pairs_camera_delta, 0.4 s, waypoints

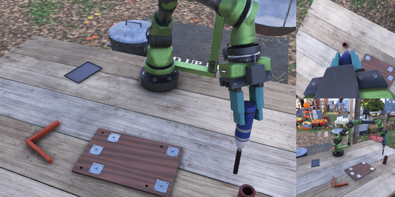R 217 38 621, 15 96 23, -95 20 -24, 34. Camera 1502, -1 -77 -64

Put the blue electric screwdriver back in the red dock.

position x=+28 y=+45 z=-15 rotation rx=+0.9 ry=-0.3 rz=+0.0 grip=-34
